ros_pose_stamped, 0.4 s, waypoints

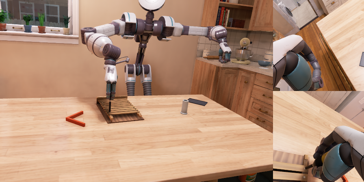R 887 -479 150, -14 -1 -99, 96 -25 -13, 21, tips 22 39 153, 34 79 154, 10 82 154. L 598 481 305, 0 0 -100, -100 0 0, 0, tips 24 -50 133, 28 -64 135, 9 -54 88. Base. Camera 2050 -702 539, -91 30 -29, 29 96 8
right_pose: {position: {x: 0.8867, y: -0.4787, z: 0.1504}, orientation: {x: -0.788, y: -0.611, z: 0.058, w: 0.038}}
right_gripper: {position: 0.0207}
right_thumb: {thumb_x: 0.0224, thumb_y: 0.0394, thumb_z: 0.1525}
right_index: {index_x: 0.0336, index_y: 0.0795, index_z: 0.1541}
right_middle: {middle_x: 0.0096, middle_y: 0.0816, middle_z: 0.1539}
left_pose: {position: {x: 0.5981, y: 0.4810, z: 0.3050}, orientation: {x: -0.707, y: 0.707, z: -0.001, w: 0.000}}
left_gripper: {position: 0.0000}
left_thumb: {thumb_x: 0.0243, thumb_y: -0.0496, thumb_z: 0.1331}
left_index: {index_x: 0.0280, index_y: -0.0640, index_z: 0.1348}
left_middle: {middle_x: 0.0090, middle_y: -0.0544, middle_z: 0.0882}
base: {forward: 0.0000, left: 0.0000, turn_left: 0.000}

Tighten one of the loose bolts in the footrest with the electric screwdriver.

right_pose: {position: {x: 0.8874, y: -0.4787, z: 0.1455}, orientation: {x: -0.851, y: -0.520, z: 0.057, w: 0.043}}
right_gripper: {position: 0.0059}
right_thumb: {thumb_x: 0.0225, thumb_y: 0.0614, thumb_z: 0.1446}
right_index: {index_x: 0.0316, index_y: 0.0709, index_z: 0.1510}
right_middle: {middle_x: 0.0088, middle_y: 0.0681, middle_z: 0.1487}
left_pose: {position: {x: 0.5978, y: 0.4814, z: 0.3050}, orientation: {x: -0.707, y: 0.707, z: -0.001, w: 0.000}}
left_thumb: {thumb_x: 0.0245, thumb_y: -0.0505, thumb_z: 0.1327}
left_index: {index_x: 0.0280, index_y: -0.0638, index_z: 0.1340}
left_middle: {middle_x: 0.0090, middle_y: -0.0544, middle_z: 0.0883}
